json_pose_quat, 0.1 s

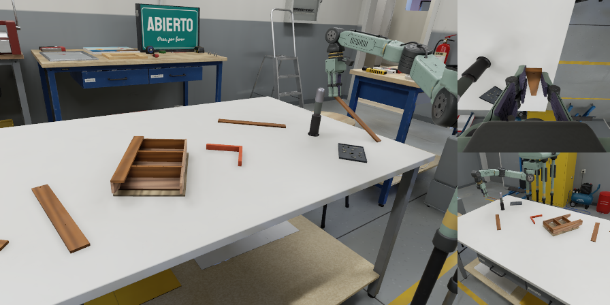R 801 -198 155, -23 -1 -97, 5 -100 -1, 26. Base. Camera -138 1006 460, 76 -51 -40, -54 -84 5
{"arm": {"position": [0.801, -0.198, 0.155], "rotation": [0.000, 0.993, 0.024, -0.118], "gripper": 0.026}, "base": [0.000, 0.000, 0.000]}

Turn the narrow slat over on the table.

{"arm": {"position": [0.800, -0.200, 0.111], "rotation": [0.002, 0.991, 0.024, -0.134], "gripper": 0.025}}
